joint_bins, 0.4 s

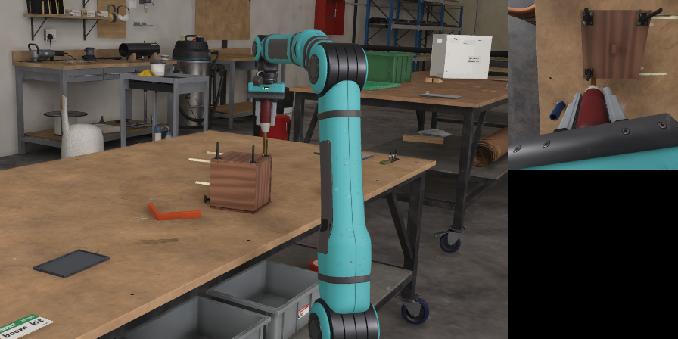R joints 42 7 85 0 88 24, 558 -454 261, 0 0 -100, 91 41 0, 35. Base. Camera -501 1337 555, 51 -83 -21, -85 -53 3

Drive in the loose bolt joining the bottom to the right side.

128 128 129 128 127 128 0 128 128 128
